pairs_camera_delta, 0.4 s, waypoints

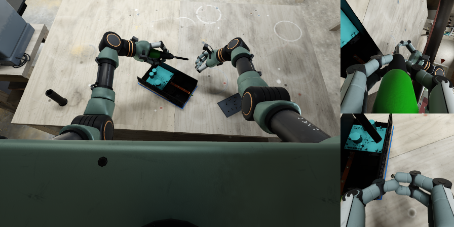R 139 -256 862, -57 1 82, 40 -87 29, 0, tips 0 -6 128, 12 4 130, -12 3 130. L -29 -260 736, 79 -7 61, 49 -53 -69, 20, tips 0 20 145, 12 -16 146, -12 -17 146. Base. Camera 830, 0 -36 -93

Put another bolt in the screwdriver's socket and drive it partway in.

R: position x=-10 y=-13 z=-3 rotation rx=-7.3 ry=-2.0 rz=+14.5 thumb thumb_x=+0 thumb_y=+1 thumb_z=-1 index index_x=+0 index_y=+0 index_z=+0 middle middle_x=+0 middle_y=-1 middle_z=-1 | L: position x=-1 y=+0 z=-1 grip=-14 thumb thumb_x=+0 thumb_y=-31 thumb_z=-15 index index_x=+0 index_y=+26 index_z=-12 middle middle_x=+0 middle_y=+28 middle_z=-15 | base forward=+0 left=-1 turn_left=+0.0
